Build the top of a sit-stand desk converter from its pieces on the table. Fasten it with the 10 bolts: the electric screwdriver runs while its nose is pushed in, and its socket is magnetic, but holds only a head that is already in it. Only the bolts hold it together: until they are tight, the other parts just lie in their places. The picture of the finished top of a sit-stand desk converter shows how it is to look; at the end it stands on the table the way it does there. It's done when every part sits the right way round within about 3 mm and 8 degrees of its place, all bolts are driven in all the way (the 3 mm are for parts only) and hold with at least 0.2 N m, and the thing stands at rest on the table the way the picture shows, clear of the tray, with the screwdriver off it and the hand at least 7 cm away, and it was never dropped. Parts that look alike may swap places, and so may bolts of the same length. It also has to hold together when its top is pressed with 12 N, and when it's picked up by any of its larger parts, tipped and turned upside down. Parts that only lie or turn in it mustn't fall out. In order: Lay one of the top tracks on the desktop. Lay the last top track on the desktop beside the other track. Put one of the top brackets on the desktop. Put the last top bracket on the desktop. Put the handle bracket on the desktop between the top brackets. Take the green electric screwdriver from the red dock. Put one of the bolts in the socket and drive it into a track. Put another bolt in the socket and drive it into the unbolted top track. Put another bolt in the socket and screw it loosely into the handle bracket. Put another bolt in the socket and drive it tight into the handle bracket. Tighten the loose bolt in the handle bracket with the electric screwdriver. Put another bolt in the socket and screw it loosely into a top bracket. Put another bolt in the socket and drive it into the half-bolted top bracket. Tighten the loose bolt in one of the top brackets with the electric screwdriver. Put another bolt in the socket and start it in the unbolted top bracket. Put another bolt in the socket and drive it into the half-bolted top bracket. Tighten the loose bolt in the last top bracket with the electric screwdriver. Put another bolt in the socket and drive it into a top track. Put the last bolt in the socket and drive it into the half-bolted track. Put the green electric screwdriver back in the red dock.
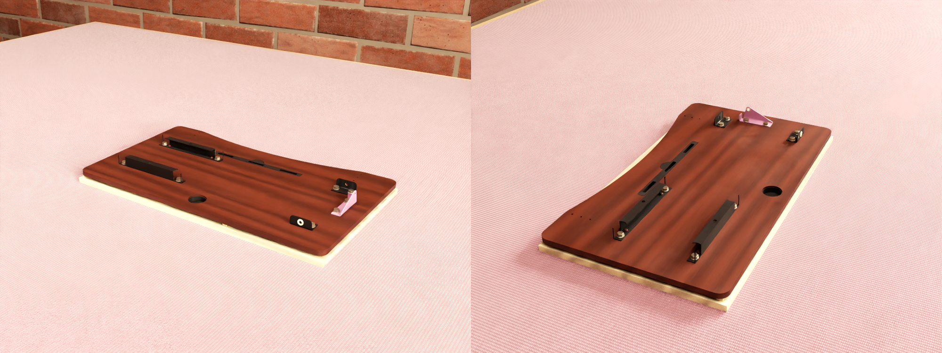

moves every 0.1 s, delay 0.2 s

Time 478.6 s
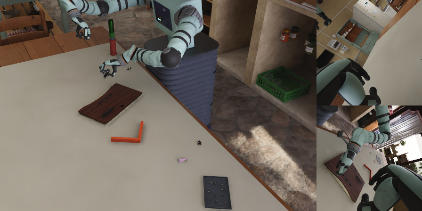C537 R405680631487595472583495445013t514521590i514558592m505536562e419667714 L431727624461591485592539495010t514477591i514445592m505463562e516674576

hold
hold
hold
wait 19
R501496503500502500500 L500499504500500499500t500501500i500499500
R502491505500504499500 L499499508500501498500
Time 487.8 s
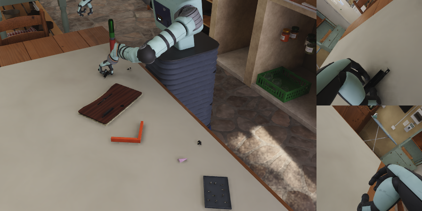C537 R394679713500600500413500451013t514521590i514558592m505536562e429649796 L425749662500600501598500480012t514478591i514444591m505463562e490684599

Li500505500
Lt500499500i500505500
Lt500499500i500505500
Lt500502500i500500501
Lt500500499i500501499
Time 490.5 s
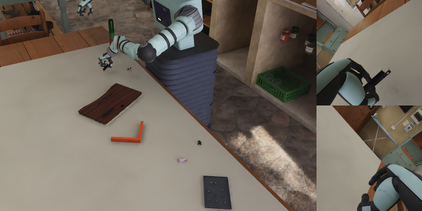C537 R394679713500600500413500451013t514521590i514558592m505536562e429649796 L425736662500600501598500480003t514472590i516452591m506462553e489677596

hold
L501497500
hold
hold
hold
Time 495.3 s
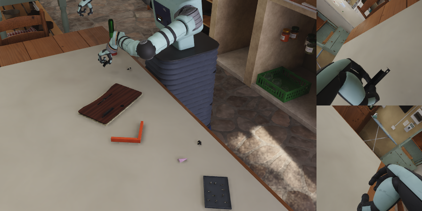C537 R394679713500600500413500451013t514521590i514558592m505536562e429649796 L425732662500600501598500480002t515472591i515453591m506462553e488674595

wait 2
R502499499500501499500t500502500i500498499 L502498499
R502500497500502498500i501497499m500500499 L502497498501499502500
R503501493500503497500t501505498i501494497m501500498 L502495497502498504500
R505504487500506494500t501508497i501491496m501500497 L503493495503497507500
R506507482500508491500i501493498m500500497 L504491493505495510500
R506509478500510489500t500497502i499504502m500500502 L505489491507494513500
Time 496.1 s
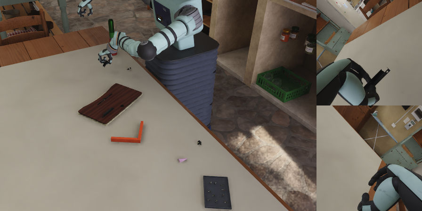C537 R395680711503600500412503454009t514523590i515555591m505536561e427650794 L425731661497600502598503481002t515472591i515453591m506462553e490675594

R507511475500512488500m500500502 L505488490508493515500e522515487
R507512474500512487500 L504488490508493515500
R507512475500512487500m500500501 L505488491508493514500
R508511475501512487500 L505488491509493514500
R508511475502511487500 L504488491510493515500
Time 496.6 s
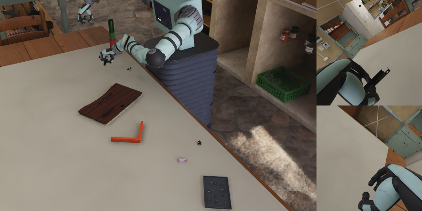C537 R398686699525597498407523472009t514524590i514555591m506536561e418653780 L426725657473595512596528494002t515472591i515453591m506462553e501682587

R507512475502511487500 L504489490510494515500
R507512475503511487500 L505490491510494514500
R507512475503510487500 L502492493509494513500
R507512475504510487500 L499496495508495511500
R507512476504510486500 L496500498507497509500e509516507
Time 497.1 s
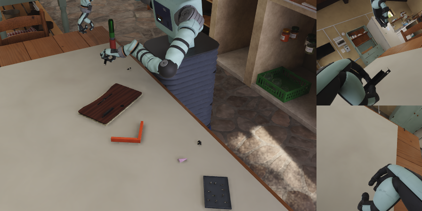C537 R402693685548588494412548494010t514523591i514556591m505536562e412654763 L427719652447581524585551513002t515472591i516453591m506462553e515695585

R507512475504510486500 L495503501505498506500
R507512476505510487500 L495505502502499503500i501505498
R508512476506509487500 L495504502
R510512478505507488500e503510468
R512513481504506491500
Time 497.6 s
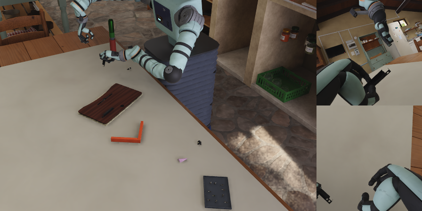C537 R407700670568572491429569515010t514523591i514556591m505536562e410656745 L424719651435571528576560524002t515472591i516453591m506462553e520703588

R515514486503505494500
R517514491501503496500
R517513495500501498500
R516511498
R512507499
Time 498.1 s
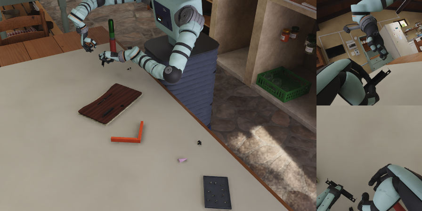C537 R414708661578561488444578527010t514523591i514556591m505536562e412661733 L424720651435570528576560524002t515472591i516453591m506462553e519703589

R507504500
hold
hold
R501498501
L501499501
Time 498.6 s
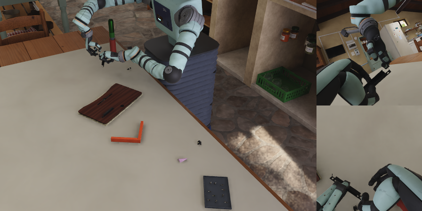C537 R419713660579561488444578527010t514523591i514556591m505536562e412664733 L424720651435571528576560524002t515472591i516453591m506462553e519703589

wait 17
Lt501495497
hold
hold
hold
Lt500495498
hold
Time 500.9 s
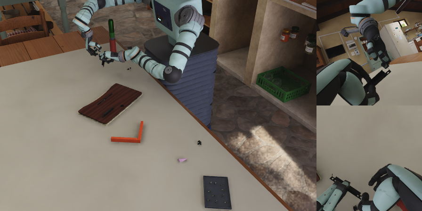C537 R419712660579561488444578527010t514523591i514556591m505536562e412664733 L424720651435571528576560524002t515472590i516453591m506462553e519703589

hold
hold
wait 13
R501499500
R503500500
R505501500500499501500
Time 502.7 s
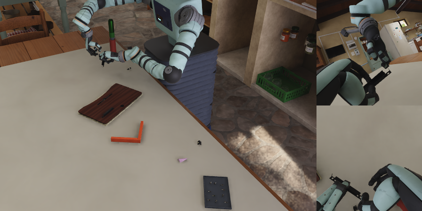C537 R419712660579561488444578527010t514523591i514556591m505536562e412664733 L424720651435571528576560524002t514472590i516453591m506462553e519703589

R507503498500498501500
R509504497500498501500
R511505497500498501500
R511505497499498501500
R509505498
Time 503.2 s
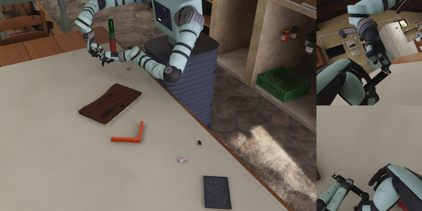C537 R421714659578562490442577526010t514523591i514556591m505536562e412665732 L424720651435571528576560524002t514472590i516453591m506462553e519703589

R508504499500499500500
R506503500
R505502500 Li501504498
R504501501
R503500501
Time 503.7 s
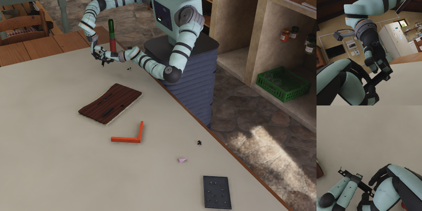C537 R426718658578562492441577524010t514523591i514556591m505536562e413667731 L424720651435570528576560524002t514472590i516453591m506462553e519703589

Lt501495498
hold
R501499501
hold
hold
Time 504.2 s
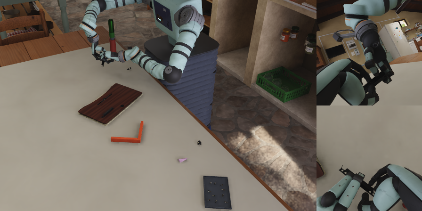C537 R427718658578562492441577524010t514523591i514556591m505536562e413667731 L424720651435570528576560524002t514472590i516453591m506462553e519703589

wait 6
Rt500502500i500498500
Rt500505500i500495501
hold
Ri501495500
Ri501494500
Rt500501500i501494500
Rt500501500i500495500
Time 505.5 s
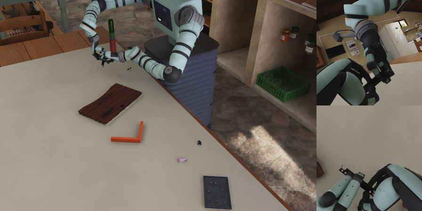C537 R427719658578562492441577524003t515528591i515551592m505536562e413667731 L424720651435570528576560524002t515472590i516453591m506462553e519703589

Rt500503500i500495499
Rt500504499i500499499
Rt500501499i500498499
Rt501502498i501497498m500500498
Rm500500497
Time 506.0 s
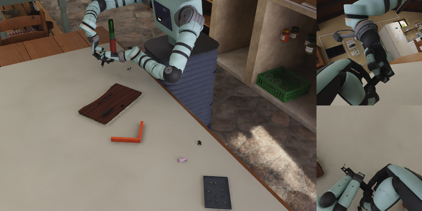C537 R427719658578562492441577524000t514529591i516545592m505536562e413667731 L424720651435570528576560524002t515472590i516453591m506462553e519703589

Ri501496498
Rt500503499m500500497
Lt502495497
hold
Rm500501499 Lt501498499i500502499
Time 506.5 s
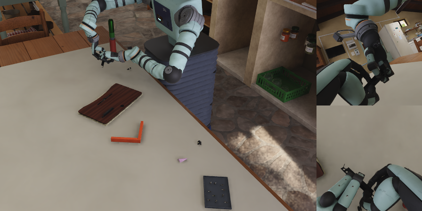C537 R427719658578562492441577524000t515529591i516545592m506536559e413667731 L424720651435570528576560524002t515472590i516453591m506462553e519703589

Lt499500500i500501500
Lt499501500i500499500
Lt499502500i500498500
Lt500502500i500497500
Lt500504501i500496500
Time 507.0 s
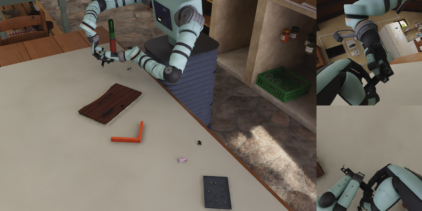C537 R427719658578562492441577524000t515529591i516545592m506537557e413667731 L424720651435570528576560524004t515474590i516452591m506462553e520703589

Ri500497499 Lt500504500i499494500m500501504
Lt500501500m500500505
Rt501503498 Lm500500505
Lm500500505
Lm500501504
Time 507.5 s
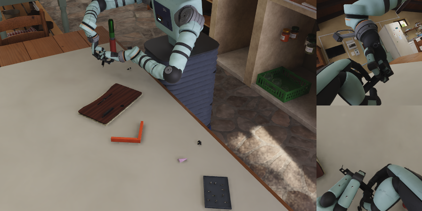C537 R427719658578562492441577524000t514529591i516544592m506537557e413667731 L424720651435571528576560524011t514478590i515446591m506463556e519703589

Lm500501504
hold
hold
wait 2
L502497500
L504495499
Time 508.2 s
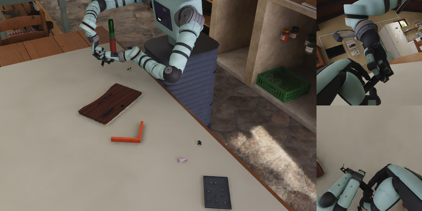C537 R427719658578562492441577524000t515529591i516544592m506537557e413667731 L424720651435570528576560524010t514477590i515445591m506464562e519703589

L506492498
L509489497
L512486496
L514484494
L514484495e507490490
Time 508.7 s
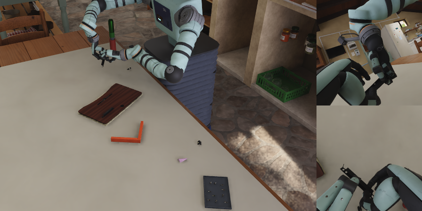C537 R427719658578562492441577524000t515529591i516544592m506537557e413667731 L427717650435571528576560524010t514477590i515445591m506464562e521702587

L513486495
L509490497
L506493498
L503495500
hold
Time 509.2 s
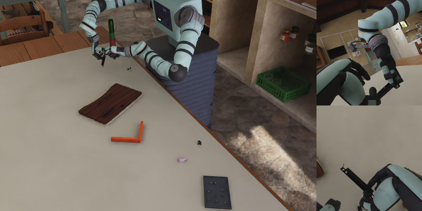C537 R427719658578562492441577524000t515529591i516544592m506537557e413667731 L433710647435571528576560524010t514477590i515445591m506464562e526698582

L501498501
hold
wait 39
B500502500
B500507500
B500515500
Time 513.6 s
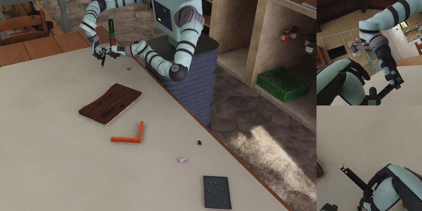C537 R427719658578562492441577524000t515529591i516544592m506537557e413667731 L433710647435571528576560524010t514477590i515445591m506464562e526697582

B500524500
B500532500
Ri500498499 B500539500
B500546500
B500552500
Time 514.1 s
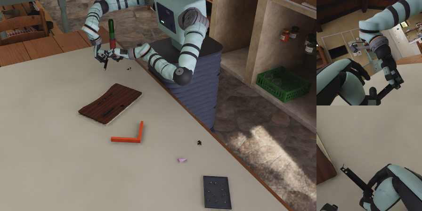C537 R433719647578562492441577524000t515529591i516544592m506537557e418667722 L439710636435571528576560524010t514477590i515445591m506464562e531697573

B500557499
B500561499
B500564500
B500567500
B500569500
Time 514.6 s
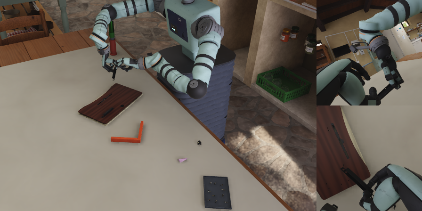C537 R448719620578562492441577524000t515529591i516544592m506537557e432667696 L454710609435571528576560524010t514477590i515445591m506464562e545697547

B500569500
B500569500
B500567500
B500564500
B500561500
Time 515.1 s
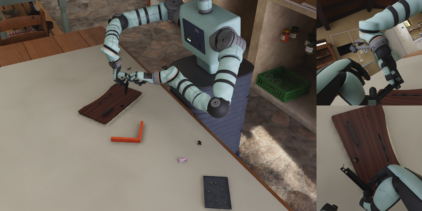C537 R467719586578562492441577524000t515529591i516544592m506537557e451667663 L473710576435570528576560524010t514477590i515445591m506464562e564697514

B500556499
B500551499
B500545500
B500538500
B500530500
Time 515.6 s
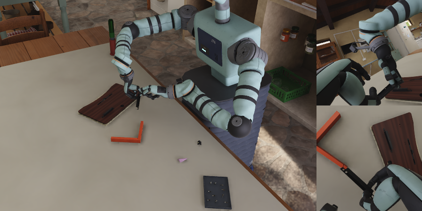C537 R482719559578562492441577525000t515529591i516544592m506537557e467667635 L488710548435570529576561524010t514477590i515445591m506464562e579697486

B500523500
B500515500
B500507500
hold
hold
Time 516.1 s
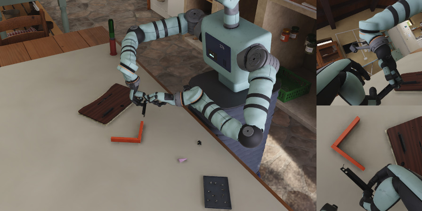C537 R488719547578562492441577525000t515529591i516544592m506537557e474668621 L495710536435570529576561524010t514477590i515445591m506464562e587697472

hold
hold
hold
hold
hold
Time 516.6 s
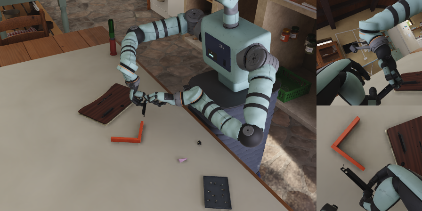C537 R488719548578562491441577524000t515529591i516544592m506537557e474667621 L495710537435571528576560524010t514477590i515445591m506464562e587697472

hold
hold
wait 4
Rt500504498
hold
hold
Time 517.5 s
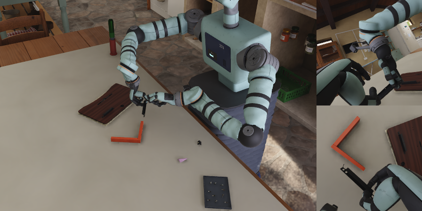C537 R488719548578562491441577524000t515529591i516544592m506537557e474667621 L495710537435571528576560524010t514477590i515445591m506464562e587697472

hold
R499499502500500501500
R495500504500501503500
R489501507500501505500
R482503511500502509500
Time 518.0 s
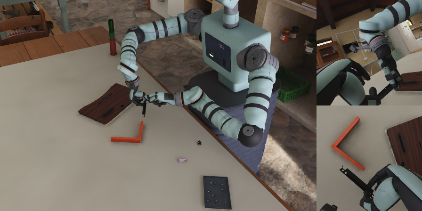C537 R488719548578563491441577524000t514529590i516544592m506537557e474667621 L495710537435571528576560524010t514477590i515445591m506464562e587697472

R475504516500503512500
R469505519500504515500
R466507521500504516500
R466507521499504517500
R465507521499504517500
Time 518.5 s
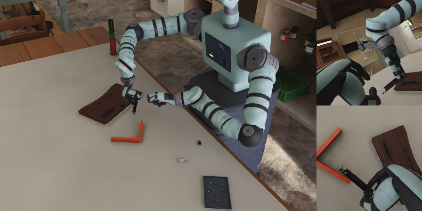C537 R475722554564576488429565528000t514529590i516544592m506537557e473666628 L495710537435570528576560524010t514477590i515445591m506464562e587697472

R465507522499504517500e501507519
R465507522499505517500
R465507521499505517500
R465508521499505517500
R465508521498505518500
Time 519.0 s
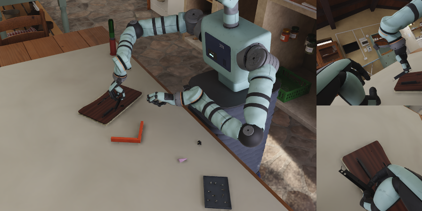C537 R455727566536591482415540533000t514529590i516544592m506537557e473668639 L495710537435571528576560524010t514477590i515445591m506464562e587697472

R467509520498505517500
R470511518498504515500
R474513516498503513500
R482515511499503510500
R489515507499502506500
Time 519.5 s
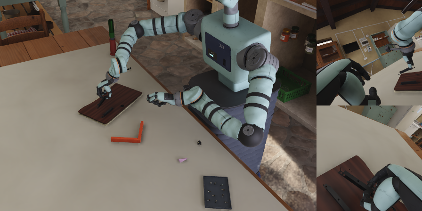C537 R434733576505597477409514540000t514529590i516544592m506537557e474672648 L495710537435571528576560524010t514477590i515445591m506464562e587697472

R496514503499501503500
R500511501
R501507500
R501503500500500501500
hold
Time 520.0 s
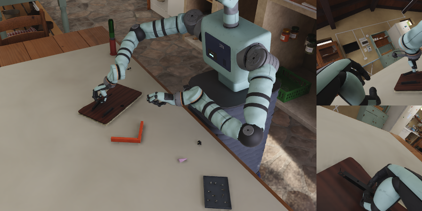C537 R428741580495597476410506543000t514529590i516544592m506537557e476677648 L495710537435571528576560524010t514477590i515445591m506464562e587697472

hold
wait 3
Rt501503498
hold
hold
hold
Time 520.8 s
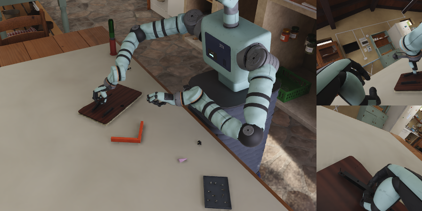C537 R428743579494597476410505543000t515529590i516544592m506537557e476678648 L495710537435571528576560524010t514477590i515445591m506464562e587697472

hold
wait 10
Rt501503499
hold
hold
hold
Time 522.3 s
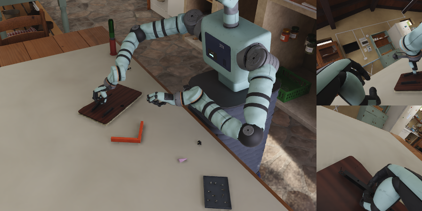C537 R428742579494597476410505543000t515529590i516544592m506537557e476678648 L495710537435571528576560524010t514477590i515445591m506464562e587697472

hold
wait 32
R502500501498501501500
R502503501495503501500
R502504500493503502500
R501504500493503503500
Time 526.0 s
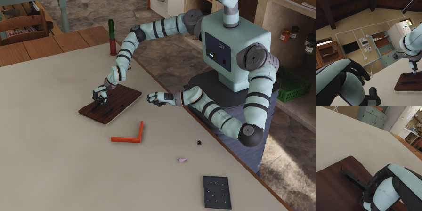C537 R428743580494597475410505543000t515529590i516544592m506537557e476678649 L495710537435571528576560524010t514477590i515445591m506464562e587697472

R501502500495502502500t500503498
hold
hold
hold
hold
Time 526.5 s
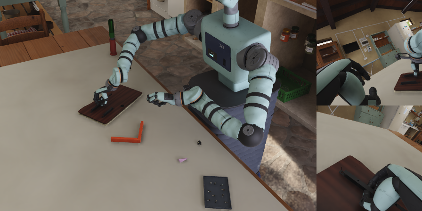C537 R428745579490593466412507546000t515529590i516544592m506537557e477680651 L495710537435571528576560524010t514477590i515445591m506464562e587697472

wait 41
R501499500500501501500
R501499500500501502500
R501499500502500501500
R501499500504500499500
R501498500
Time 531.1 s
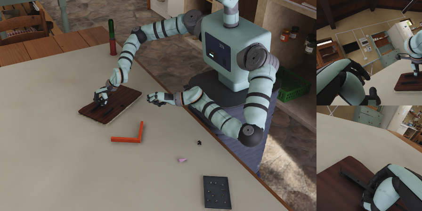C537 R428745579488593466412506547000t515529590i516544592m506537557e477681651 L495710537435571528576560524010t514477590i515445591m506464562e587697472

R501498500501500499500
R501498500
hold
Rt501503499
hold
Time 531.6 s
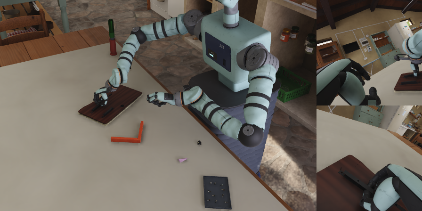C537 R428745579490595470412506547000t515529590i516544592m506537557e477680649 L495710537435571528576560524010t514477590i515445591m506464562e587697472

hold
hold
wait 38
Rt500503499
Rt500501499i500499499
Rt500499500i500501500
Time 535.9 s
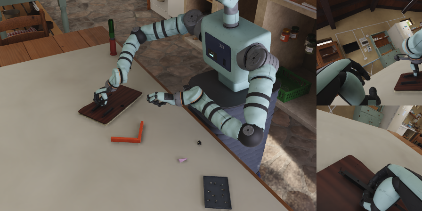C537 R428745579490595470412506547000t515529590i516544592m506537557e477680649 L495710537435571528576560524010t514477590i515445591m506464562e587697472

hold
Rt500498500i500502500
Rt500497500i499503500
Rt500496500i499504500
Rt499491500i498511500m500500502
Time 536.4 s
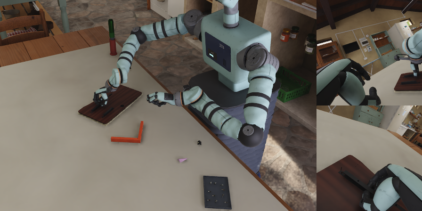C537 R428745579490595470412506547001t515528591i516546592m506537557e477680649 L495710537435571528576560524010t514477590i515445591m506464562e587697472

Rt500494500m500499503
Rt500497500m500499503
Ri500504500m500500503
Rt500501500
Rm500500502
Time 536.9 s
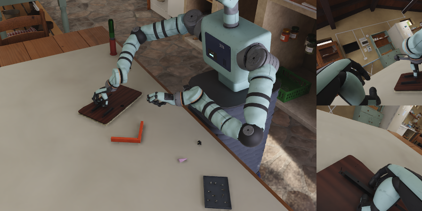C537 R428745579490595470412506547014t514520590i514557592m506536560e477680649 L495710537435571528576560524010t514477590i515445591m506464562e587697472

Ri500501500
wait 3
Ri499500500
R502498500
R503497500
R503494500
R502489499
R502485499i500499500
R502482500
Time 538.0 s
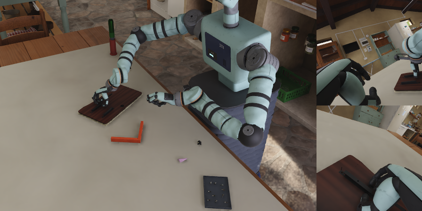C537 R429744579490595470412505547014t514521590i514558592m506536562e477680649 L495710537435571528576560524010t514477590i515445591m506464562e587697472

R502482500
R501485500
R501489500
R501494500
hold
